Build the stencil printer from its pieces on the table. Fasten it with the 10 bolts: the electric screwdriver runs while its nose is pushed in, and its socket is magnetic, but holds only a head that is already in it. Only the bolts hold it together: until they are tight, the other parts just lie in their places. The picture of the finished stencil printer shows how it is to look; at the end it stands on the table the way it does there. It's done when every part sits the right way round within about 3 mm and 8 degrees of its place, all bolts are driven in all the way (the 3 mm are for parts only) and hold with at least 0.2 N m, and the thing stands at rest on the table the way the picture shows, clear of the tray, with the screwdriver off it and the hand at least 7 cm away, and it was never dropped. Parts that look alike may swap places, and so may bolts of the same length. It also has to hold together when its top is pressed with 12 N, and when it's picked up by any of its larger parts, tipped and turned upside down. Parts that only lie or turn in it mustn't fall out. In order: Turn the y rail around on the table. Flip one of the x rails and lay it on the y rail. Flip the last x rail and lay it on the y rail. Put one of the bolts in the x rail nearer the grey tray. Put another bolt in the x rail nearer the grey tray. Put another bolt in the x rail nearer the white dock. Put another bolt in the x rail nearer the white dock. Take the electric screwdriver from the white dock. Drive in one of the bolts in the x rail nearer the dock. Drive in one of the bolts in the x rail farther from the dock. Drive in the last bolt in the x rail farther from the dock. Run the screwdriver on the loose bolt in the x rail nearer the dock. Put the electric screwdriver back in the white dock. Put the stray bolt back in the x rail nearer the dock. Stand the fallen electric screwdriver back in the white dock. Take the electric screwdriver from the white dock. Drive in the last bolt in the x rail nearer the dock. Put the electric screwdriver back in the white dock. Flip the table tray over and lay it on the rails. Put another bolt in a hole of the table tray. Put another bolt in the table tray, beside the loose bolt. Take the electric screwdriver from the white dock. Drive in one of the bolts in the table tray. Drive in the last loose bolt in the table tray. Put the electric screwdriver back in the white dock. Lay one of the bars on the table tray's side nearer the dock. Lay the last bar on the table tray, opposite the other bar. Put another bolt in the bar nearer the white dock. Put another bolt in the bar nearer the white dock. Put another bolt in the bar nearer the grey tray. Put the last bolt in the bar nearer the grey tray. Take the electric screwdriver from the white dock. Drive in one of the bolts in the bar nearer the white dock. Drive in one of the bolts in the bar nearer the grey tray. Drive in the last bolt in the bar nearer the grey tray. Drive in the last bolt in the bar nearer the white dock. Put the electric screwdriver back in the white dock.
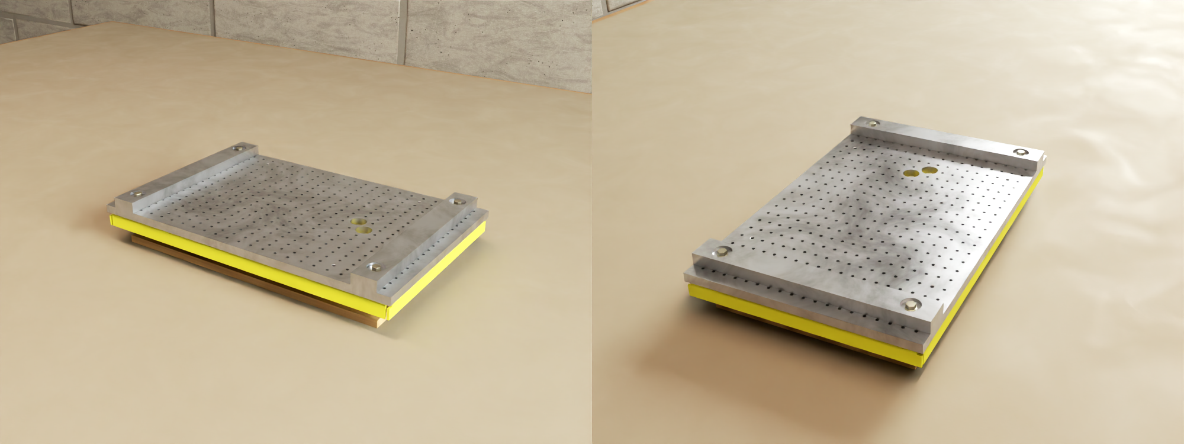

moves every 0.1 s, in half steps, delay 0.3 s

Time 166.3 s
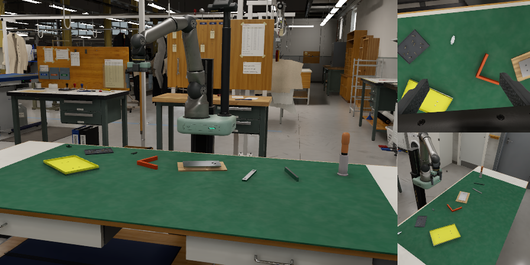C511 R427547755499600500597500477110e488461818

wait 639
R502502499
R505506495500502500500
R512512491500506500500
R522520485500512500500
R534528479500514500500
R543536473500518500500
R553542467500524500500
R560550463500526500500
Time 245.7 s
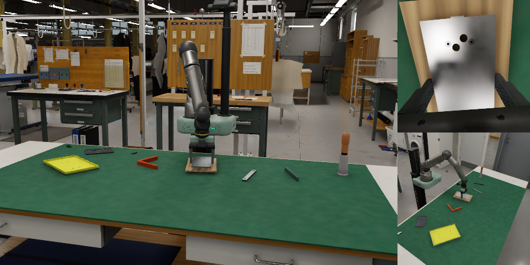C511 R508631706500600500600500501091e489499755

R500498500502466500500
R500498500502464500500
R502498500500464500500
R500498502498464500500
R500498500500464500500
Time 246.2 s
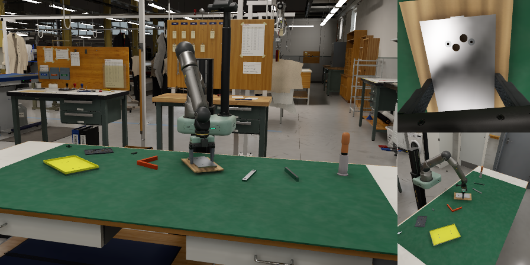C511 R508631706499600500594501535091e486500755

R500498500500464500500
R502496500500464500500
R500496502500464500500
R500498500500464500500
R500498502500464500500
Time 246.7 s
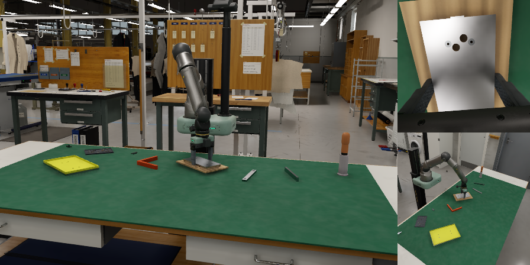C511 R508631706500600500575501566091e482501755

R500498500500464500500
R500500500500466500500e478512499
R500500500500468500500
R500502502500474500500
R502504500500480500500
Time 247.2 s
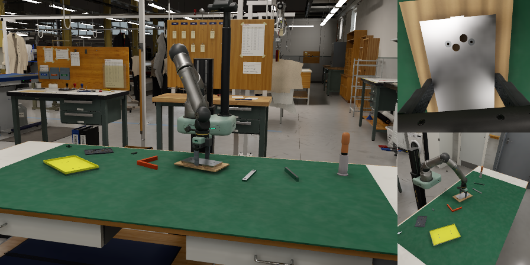C511 R508631706500600499547501588091e478502755

R500506500500486500500
R500506500500492500500
R500504500
R500504500
hold
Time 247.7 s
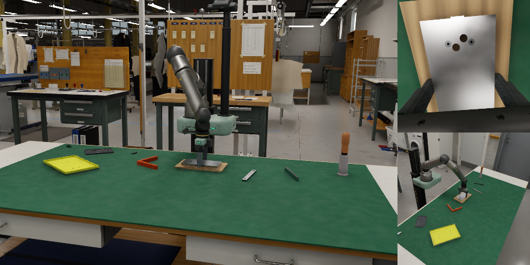C511 R509633706500600499525501597091e475505755

R500502500498500500500
hold
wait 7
R500506500498500500514
R500506500498500500512
hold
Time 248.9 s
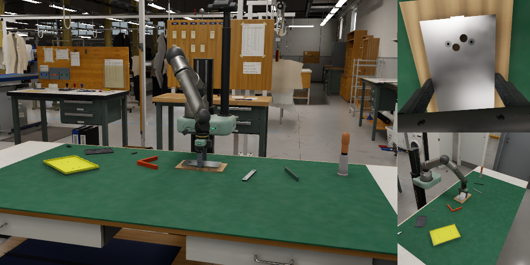C511 R509633706500600500524500597091e474506754

hold
R498496500
R498488500
R500478500
R502464500
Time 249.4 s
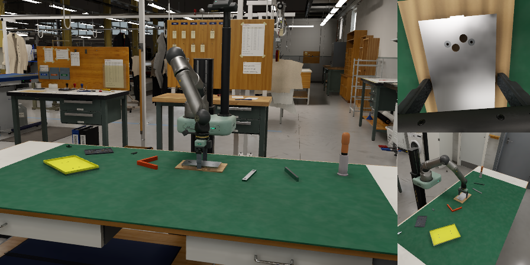C511 R509634706500600499524501597103e474506754

R502454500
R500450502
R498454500
R499466498
R500480498
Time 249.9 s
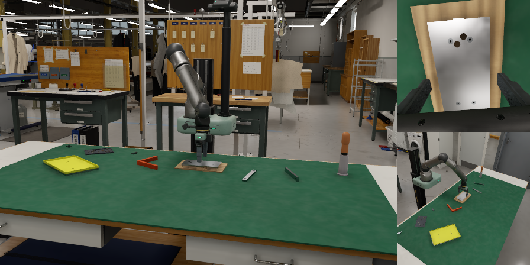C511 R509625706500600499524501597103e474501758

hold
R500498500
hold
hold
hold
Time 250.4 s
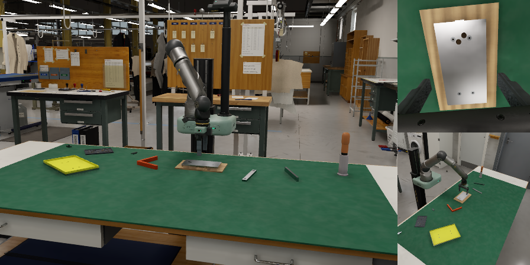C511 R509618706500600499524501597103e473497761

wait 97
R498500501500500500503
R495498505502502500500
R488496507504508499494
R481494512505512495500
R471492518507518496496
R463490524510524494500
R456490529512526493495
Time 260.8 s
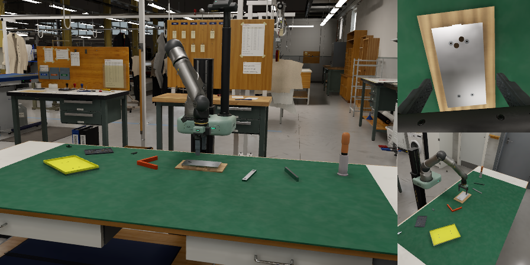C511 R507618708501600501527498596100e472496762

R448492531514530493500
R446494530514532493495
R445498532515532495500
R445498532517532496495
R445498532517532496500e462508522
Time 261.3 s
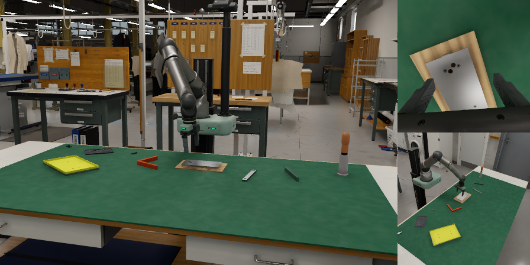C511 R494616715508599511550486585086e463495768

R443498534517532496496
R443500534519532496500
R445502532519532498495
R447502533520532501500
R447500533520530501495
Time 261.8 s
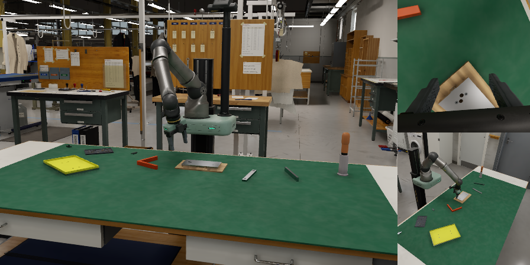C511 R479615724518596522573472562077e453496774

R446500530520530501500
R445498532522530501495
R445498532522528501500
R445498532522528503496
R447498533524528504500
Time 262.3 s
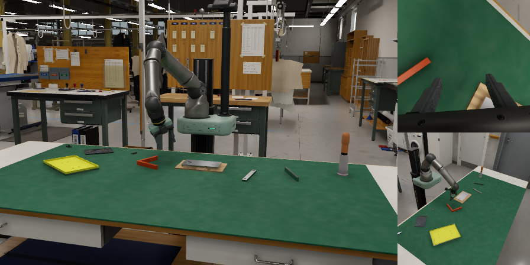C511 R463615733527590534587462531062e447498778

R448498531524528504495
R446500530523528506500e477524503
R444500528525526506495
R444500528525526506500
R446498528527526506496
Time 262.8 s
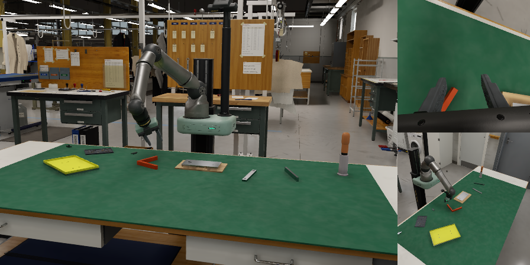C511 R450615741534583544592461501053e442502779

R446496530527524508500
R448498531527524508495
R448500531527524508500
R448502531527522508495
R448504529527520508500
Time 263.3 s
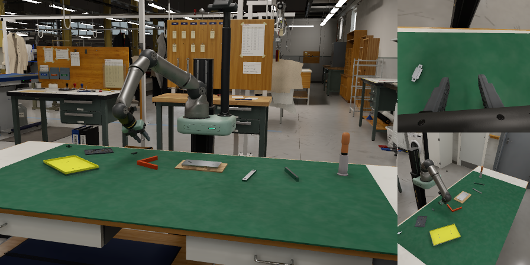C511 R432614751543572554590473466039e437509779

R452510530527518508497
R459520527522514509500
R470528524517512508500
R481534518511508505500
R489536514508504502500
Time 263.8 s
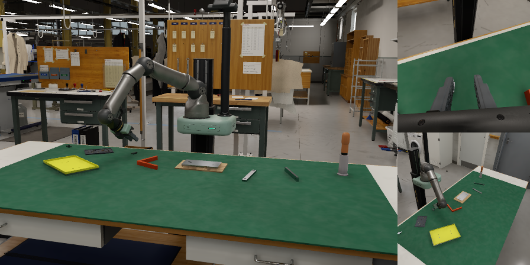C511 R418616759549561562582491443031e432519777

R498534510504502501500
R503528507502502500503
R503518505
R501512502
R500506500500498502496
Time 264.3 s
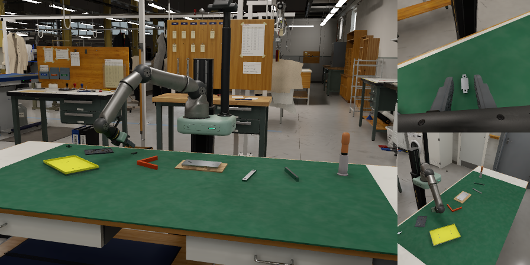C511 R415625763551557564579499438031e429529775

R500502500
R500500500500500500500
hold
hold
hold
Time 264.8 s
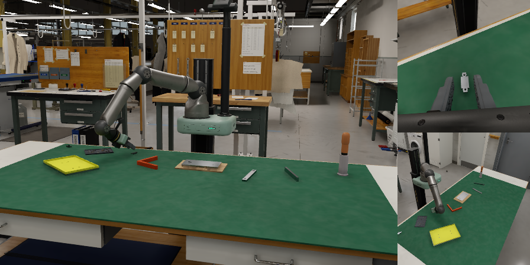C511 R415627764550558564579500439030e429530775

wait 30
R502502500
R503506503
R507514506
R508522508
R508524510
R504520507500498500500e493510504
R503514505
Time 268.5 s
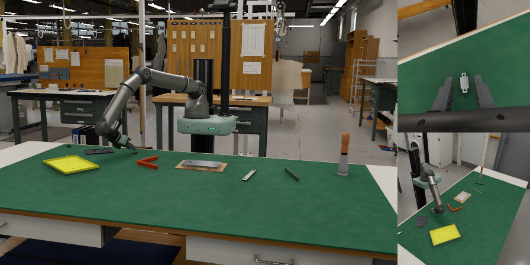C511 R416628764551557564579499438030e429531775

R501510502
R501506502
hold
hold
R500500498
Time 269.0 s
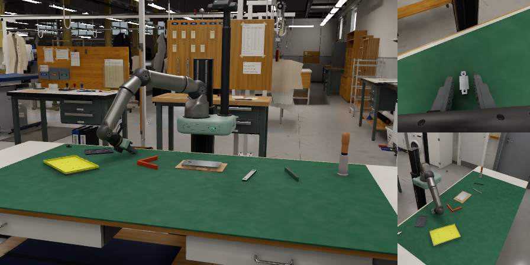C511 R417633766550557565579499439030e428533775

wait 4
R500500500500500500497
hold
R500500500500500500497
hold
R500500500500500500497
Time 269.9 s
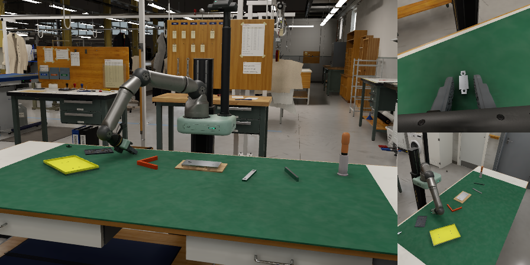C511 R417634766550557565579499439027e428533775

hold
R500500500500500500497
hold
R500500500500500500497
hold
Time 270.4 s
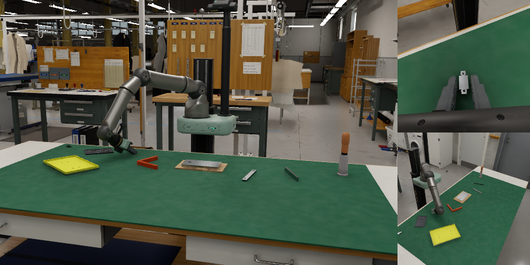C511 R417634766550557565579499439021e428533775

R500500500500500500497
hold
hold
hold
hold
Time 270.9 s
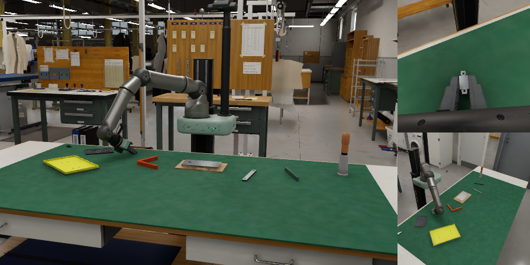C511 R417634766550557565579499439014e428533775

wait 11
R500494500
R500488500
R500480500
R500478500
R500480500
R500486500501502502500
R500494500508510510500
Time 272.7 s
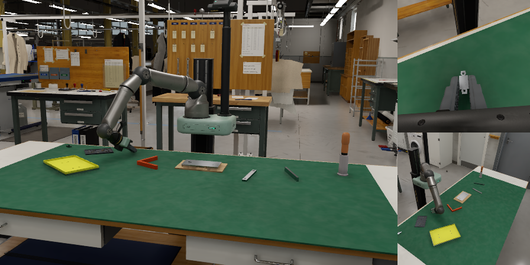C511 R417630766550557565579499439014e428531775

R500498500516518520500
R500500500527530533500
R500502500537542546500
R500502500544550556500
R500500500549554561500
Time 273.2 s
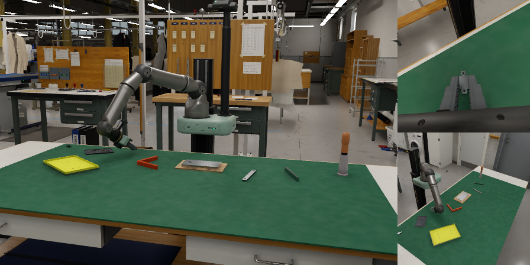C511 R417628766550557565572514432014e430528775

R500500498551556563500
R500500500550556565500
R500500500550556565500
R500500500551558563500
R500500500551558563500e524508477
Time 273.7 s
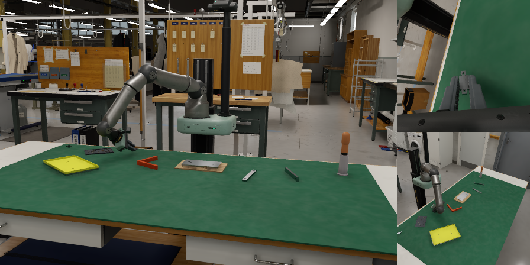C511 R418628766551557565508571430014e437529767

R500500500550556565500
R500500500550556565500
R500500500551556563500
R500500502551556563500
R500500500549556563500
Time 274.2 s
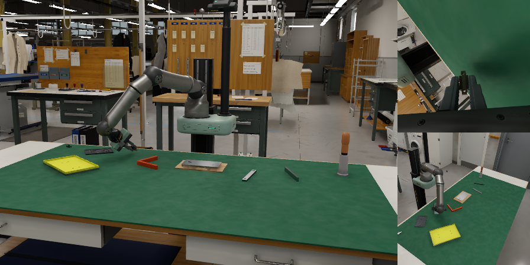C511 R418628766551557564440577479014e445531759

R500500500544550556500
R500500500537540546500
R500500500527528533500
R500500502517518523500
R500504500506508510500
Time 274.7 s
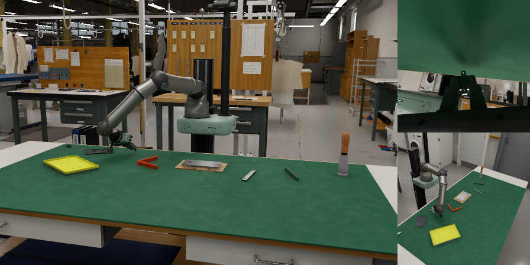C511 R418628766551557564416519550014e453536752

R500508500
R498512500500500500500
R497512497
R494510492
R492510490498500501500
